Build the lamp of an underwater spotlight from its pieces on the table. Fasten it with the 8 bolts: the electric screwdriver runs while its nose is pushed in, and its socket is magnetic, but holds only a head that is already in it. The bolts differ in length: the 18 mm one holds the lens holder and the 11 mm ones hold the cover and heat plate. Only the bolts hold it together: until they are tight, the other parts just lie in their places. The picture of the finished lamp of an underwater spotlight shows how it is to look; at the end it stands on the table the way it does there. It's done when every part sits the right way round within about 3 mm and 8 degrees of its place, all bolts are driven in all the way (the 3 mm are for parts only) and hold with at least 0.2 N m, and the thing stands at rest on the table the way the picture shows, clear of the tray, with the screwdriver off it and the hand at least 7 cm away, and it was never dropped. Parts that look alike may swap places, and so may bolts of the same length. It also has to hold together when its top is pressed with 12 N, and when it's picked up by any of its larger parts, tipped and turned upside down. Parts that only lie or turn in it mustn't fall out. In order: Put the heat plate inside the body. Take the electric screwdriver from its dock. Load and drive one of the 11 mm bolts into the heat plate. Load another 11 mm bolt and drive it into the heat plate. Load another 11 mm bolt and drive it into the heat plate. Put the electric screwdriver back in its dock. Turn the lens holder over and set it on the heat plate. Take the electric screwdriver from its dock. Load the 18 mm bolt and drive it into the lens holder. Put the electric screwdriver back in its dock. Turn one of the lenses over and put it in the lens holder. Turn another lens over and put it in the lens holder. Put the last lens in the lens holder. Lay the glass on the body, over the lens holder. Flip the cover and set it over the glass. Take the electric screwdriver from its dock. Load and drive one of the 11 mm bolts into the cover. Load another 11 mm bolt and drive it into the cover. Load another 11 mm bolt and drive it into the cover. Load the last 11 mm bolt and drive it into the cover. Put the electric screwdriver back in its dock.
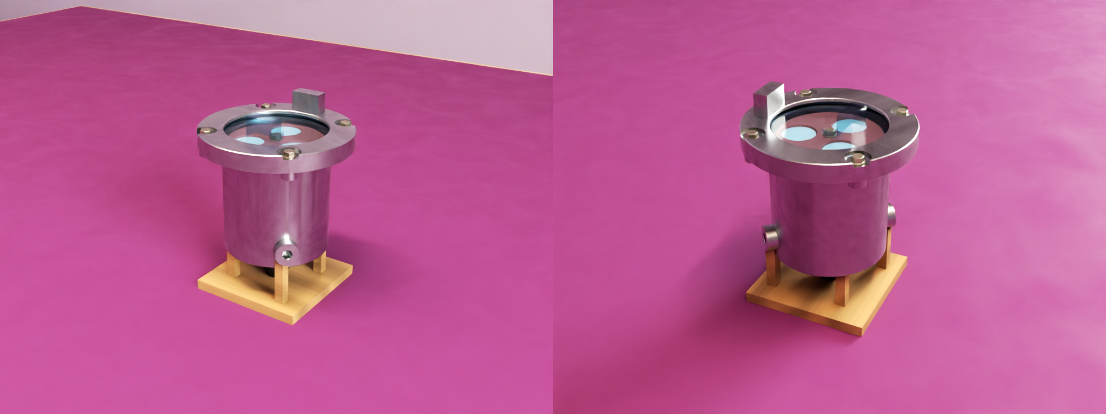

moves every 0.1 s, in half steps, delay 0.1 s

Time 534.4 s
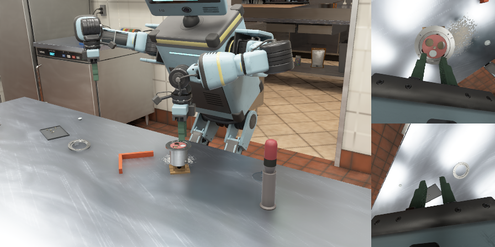C520 R401597655500600500522500402028e381558728 L493628562499600501515500599028e569559554

L500488500
L500496500500502500505
hold
L500500500500500500497
hold
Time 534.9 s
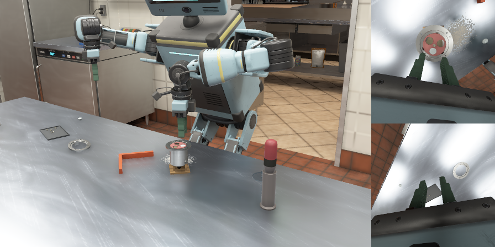C520 R401597655500600500522500402028e381558728 L493626562499600501516500599032e569558554

L500500500
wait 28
R506502497 L500498500500498500500
R515508494 L502498500500494500500
R532518485502500500505 L506494499500488500500
R552528472 L510490500500482500500e509488503
R569536461 L514484500500474500500
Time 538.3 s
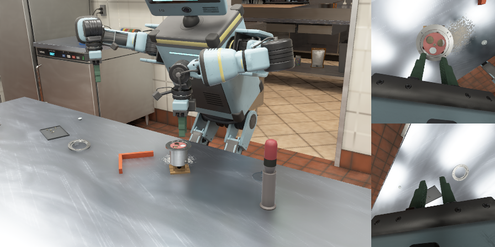C520 R404599654500600500522500402032e380558725 L494625562499600501511499599030e570558554

R576544456 L516480499500466500500
R582546455 L522478501500458500500
R584544456498500500500 L526472500500452500500
R585544458498500500504e512502409 L528470500500450500500
R585542460 L529470502500448498500
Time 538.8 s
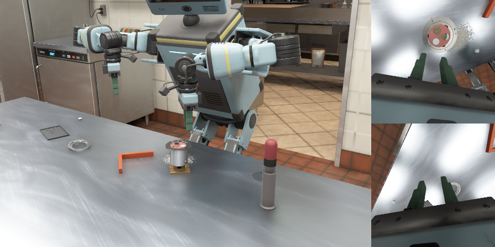C520 R425610642500600501521501402033e380558704 L499619562499600500476499597030e576555555

R583542459 L527470502500448500500
R580544457e531514402 L529474502500448500500
R580540455500500500505 L528470500500446500500e530492511
R581540459 L531470501502446500500
R579538459 L526466500500448500500
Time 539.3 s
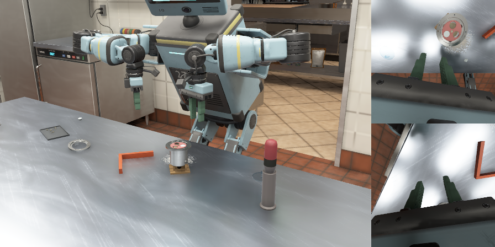C520 R448623630499600501521501402042e387561676 L507612562499600500432500573030e584552558

R579546461 L529472502500448498500
R583544461498500498504 L529470502500448500500
R585542460 L528470500500448500500e528490514
R585542460e570524430 L526472500502450500500
R583544461 L522474501500456500500
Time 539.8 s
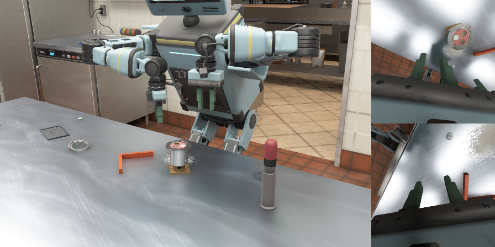C520 R470634619500600500521500402046e403568654 L514603562499600500405499531030e592550561

R573542462500500500504 L518478501500462500500
R558540469 L514482500500470500500
R539534478 L510488500500480500500
R520524489 L508494501500488500500
R507512495 L504496499500492500500
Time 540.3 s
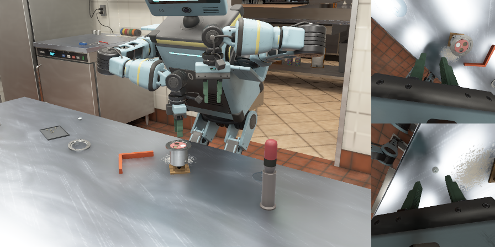C520 R488645610499600501521501402050e420576641 L519597563499600500400499499030e596549564

L500498500
hold
hold
hold
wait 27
R500500500502496498503
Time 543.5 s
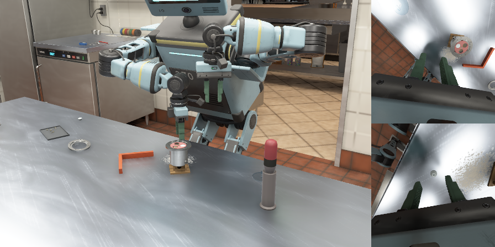C520 R489647609500600501521501402050e421577641 L520597563499600500400499496030e597549564

R502504502505490495500
R505508503513478490489
R505512503519464481500
R502514502524452472486
R500518502523448468500
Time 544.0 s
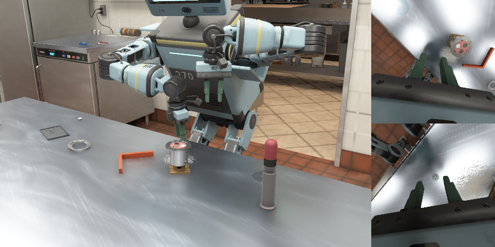C520 R490649610510599513542508410036e420580642 L520597563499600500400499496030e597549564

R501518504523448464495
R501518504520450462500
R503520504513460468500
R503524504509474478500
R500524502504486489500
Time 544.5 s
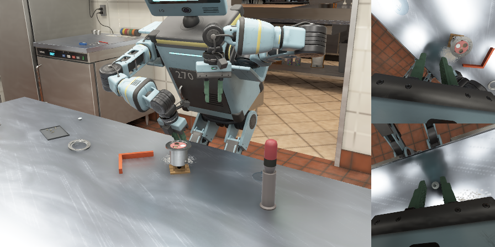C520 R490654611528588538578502437031e421592644 L520597563499600500400499496030e597549564

R500518500501494496500
R500512498500498498503
hold
R500500500500502500495
hold
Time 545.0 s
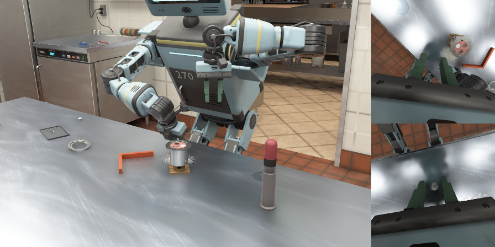C520 R490657611530586540581500441032e422596644 L520597563499600500400499496030e597549564

R500500500
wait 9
R500502500
hold
R500504500
R500504498
R500504498
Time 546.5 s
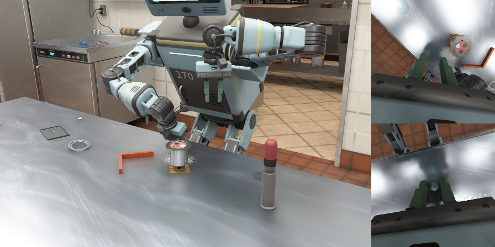C520 R490658611530586540580500440029e422596644 L520597563499600500400499496030e597549564

hold
hold
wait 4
R500502500500500500497
hold
R500502500500500500497
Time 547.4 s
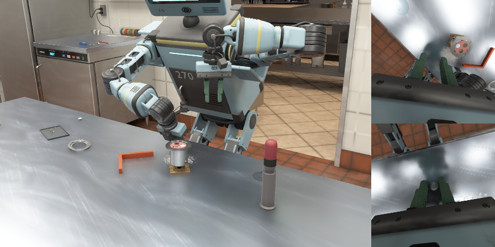C520 R490658611530586541580500440026e422596644 L520597563499600500400499496030e597549564

hold
R500502500498500500497
hold
R500502500500500500497
hold
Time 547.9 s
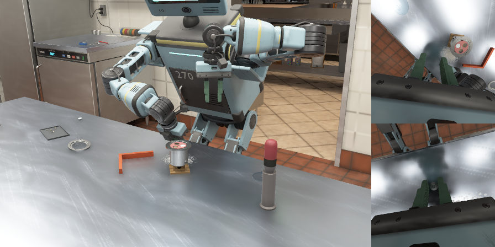C520 R490658611530587540580500440018e422596644 L520597563499600500400499496030e597549564

R500502500500500500497
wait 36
R500500500
R500494500 L496500501502502502500
R498482500 L492500503505504503500
R498466500500506502500 L487502508505504505500
R496458499503516504500 L482502513506506509500
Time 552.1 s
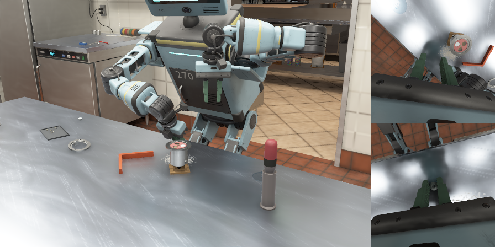C520 R490655611530587540580500440018e422596644 L518597563497600502400497497030e597550564

R491456497505534505500 L476504516510508515500
R485462496507554509500 L472504517513510518500
R481468495512570510500e453476526 L465504520513512520500e504506499
R479472495518580509500 L461504524514514522500
R475474496519584507500 L461502524512514524500
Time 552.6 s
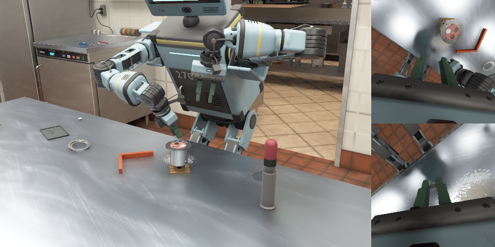C520 R487645610540587530544511411018e413589648 L511598568483598513402482505030e597551563

R477474496521584503500 L461504522512514526500
R477472496524582500500 L459504523512514526500
R477470496528582498500e458482541 L459504523512512526500
R477472498530582495500 L461502524512512526500
R477474498533580491500 L463502524510512527500
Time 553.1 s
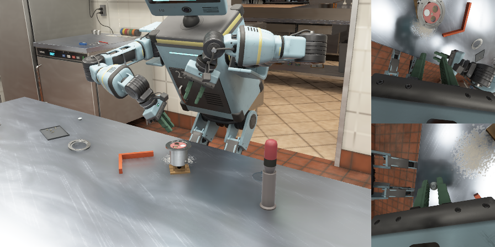C520 R480637609555583511468533411018e400585659 L500598574462589527410458514030e597555562

R477474498534578486500 L461502524510512527500
R477470498536576484500e465484546 L459500525510512527503
R477470496538576482500 L461500524510512527500
R477472496539574480500 L463500522508510527496
R475472496541572475500 L463502522509510529500e495514497
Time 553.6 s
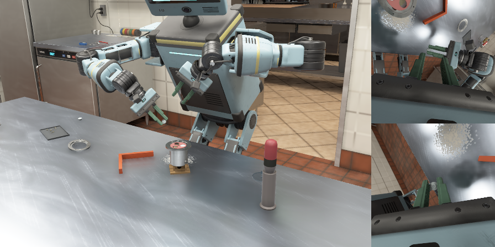C520 R474629608568573492428563469018e390582671 L489599581446574540426435518033e596560561

R475470496542570473500 L463502524509510529500
R475470496544568469500 L463502524507508529500
R475472496545566465500 L463502524507508529500
R475468496547562462500 L461498522507508529500
R473470496546560460500 L461498522507506529503
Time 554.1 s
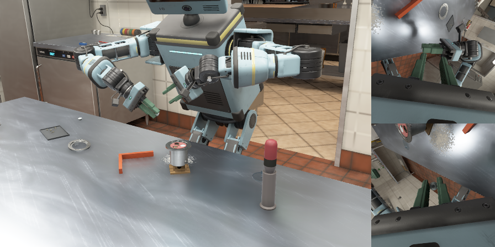C520 R467621607575560472453578542018e384579685 L479599587432554550448417519029e594566559

R473470496548558458500 L465500522507506529500
R475468496549554454500 L467500521506506527496
R475468498549552450500 L467500521506504523500
R473470498549548450500 L469500521505504519500e478528491
R473470498548546446500e491498536 L471502519503502518500
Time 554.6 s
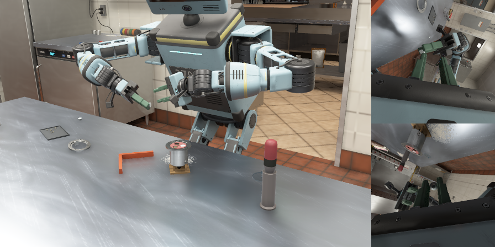C520 R460613606578543455518554583018e381577696 L469599593424533556471406516028e588575558

R479470495546542446500 L476502516502502512500
R484468490539534451500 L480500513501500508500
R494480491532524460500 L485508510501500504500
R506482487518514475500 L487506508
R516486485508506489500 L491504506
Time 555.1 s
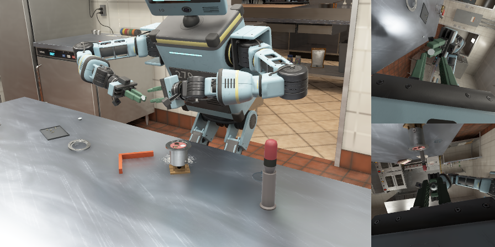C520 R456605604577528443558504581018e379577703 L463600597422526557479403516028e583580556

R516492487503502495500 L494502503
R509496493 L496500503
R504498497 L498500502
hold
hold
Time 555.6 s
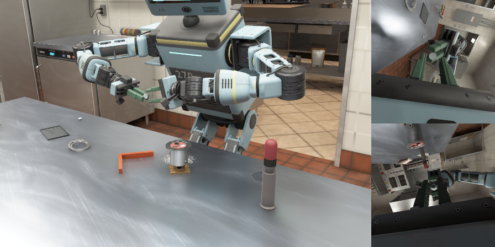C520 R458603602577526442560500580018e380576700 L462600598422526557479403516028e581580556

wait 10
L498502502
L495502505500500498500
L492504511497500496500
L488504514
L488504512498500498500
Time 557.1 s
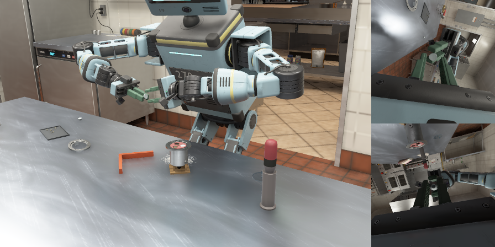C520 R458603602577527443560500580018e380576700 L461601600423528557478404517028e579579555

L489504508
L493504505
hold
hold
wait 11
L498500500
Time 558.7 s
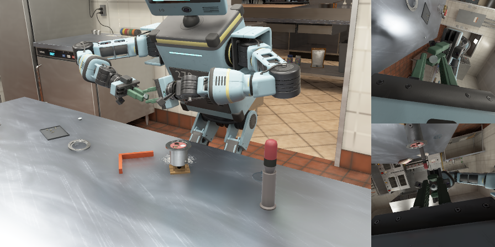C520 R458603602577527443560500580018e380576700 L459602601423528557478404517028e576579555

L496498501
hold
hold
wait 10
L500500500500500500497
hold
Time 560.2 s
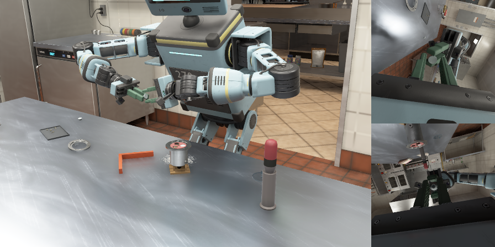C520 R458603602577527443560500580018e380576700 L458601601423528557478404517028e576578554

L500500500500500500497
hold
L500500500500500500497
hold
L500500500500500500497
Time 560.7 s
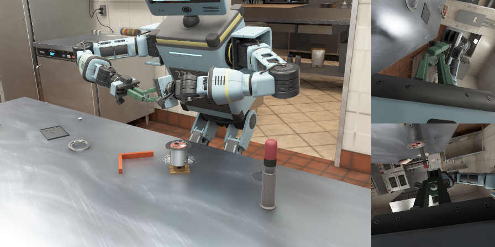C520 R458603602577526443560500580018e380576700 L458601601423528557477404517019e576578554

hold
L500500500500500500497
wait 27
R500500500500502500511
hold
hold
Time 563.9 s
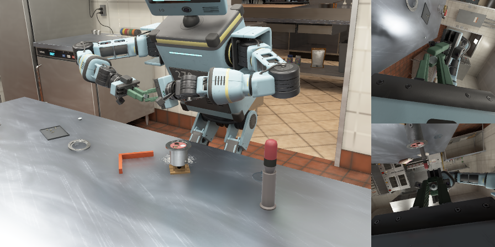C520 R458603602577526442560500580026e380576700 L458601601423529557477404517017e576578554

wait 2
R496502503
R491504506
R482506515
R471508523498498502500
R464508528492494513500
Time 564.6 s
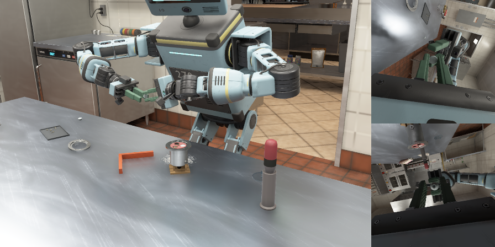C520 R456604603577526442560500580029e379577703 L458601601423528557477404517017e576578554

R462508530482490527500 L500500500498500500500
R464506530472484541500 L506504497490502500500
R465502532462476555500 L509508493480506501500
R465498534457468563500 L514512484466512503500
R465494534458464565500 L518518473454516503500e504464499
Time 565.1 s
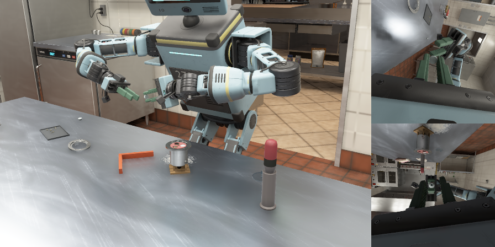C520 R446606611574538445544534583029e378574713 L459602601424532556478406525017e576576554

R467494534458460565500 L521522468446522502500
R467494534459456563500 L523524468441526501500
R465494534463454561500 L525524468441530501500
R465494532463450561500 L527522467441534499500
R465494534465446560500 L527524467443536497500e492472499
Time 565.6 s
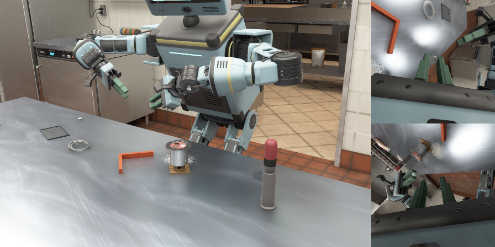C520 R437604621564560453479573565029e379569721 L465608593434557549492430571017e577569554

R465494536469442558500e502484516 L527524467445540497500
R465492536472440555500 L528522469449542496500e490480500
R467492534472438553500e502482512 L527520467452544493500
R467498536476434550500 L529528467454546489500
R465490532478432550500 L527516465454548491500
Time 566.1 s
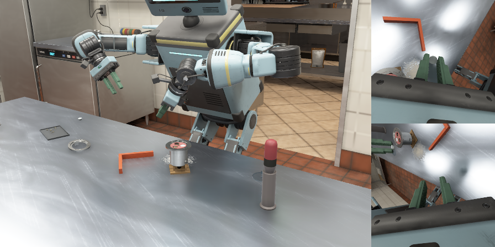C520 R427603631550579464419557513029e379566725 L473615584453581535524473593017e575563554

R465496534483430547500 L529522467460550488500
R465492536485428545500 L527520467461552486500
R465492536488424542500 L527520467463554484500e474480500
R463492536490422542500 L527518467467554481500
R463492534494422537500 L527518467471552480500
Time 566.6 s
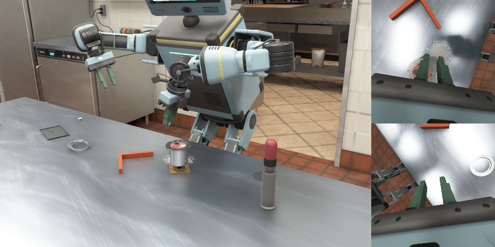C520 R417601640532592477417515446029e380563726 L481620575476596517566502575017e569559554

R465492536497422535500 L527520467475552480500
R465492536499420535500e502488502 L522522472481544481500
R464492538503418532500 L515526481486532486500
R463492536506420527500 L508530489491518491500
R468492531510428523500 L503532495497508494500
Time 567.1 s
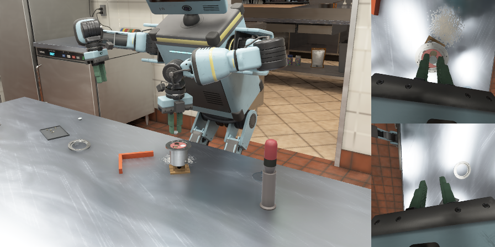C520 R407598650512599491476494403029e380561727 L487626567497600502592502540017e563557554

R475492522509446517500 L502524498500502498500
R484496513508464511500 L502516500
R493498507505482505500
hold
L500500500
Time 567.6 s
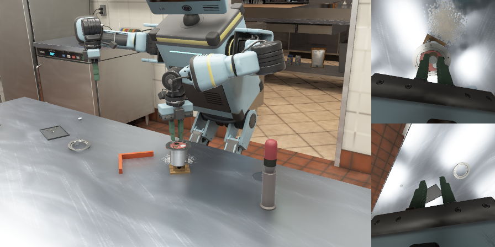C520 R401597656500600501521501402029e380561727 L488632566500600501593500537017e562560554

R500500500500500500500
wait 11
L500502500
L500504500
L500508502
L500512502
L500512500
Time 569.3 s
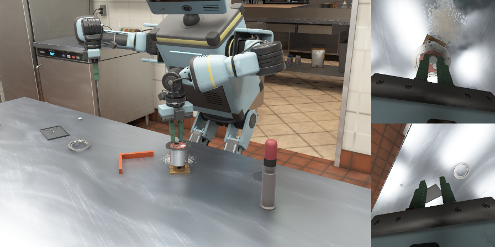C520 R401597656500600501521501402029e380561727 L488633567500600500593500537017e562560554

L500510500
L500508500
L500506500
hold
hold
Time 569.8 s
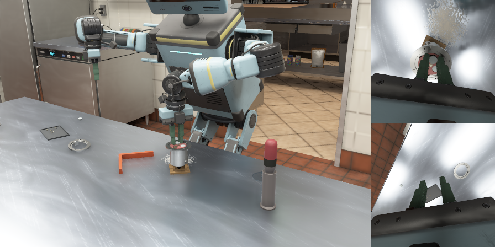C520 R401597656500600501521501402029e380561727 L488636567499600501593500537017e561562553

hold
hold
hold
hold
hold
hold
hold
hold
hold
L498500500
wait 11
L500500500500500500505
hold
hold
hold
L500496500
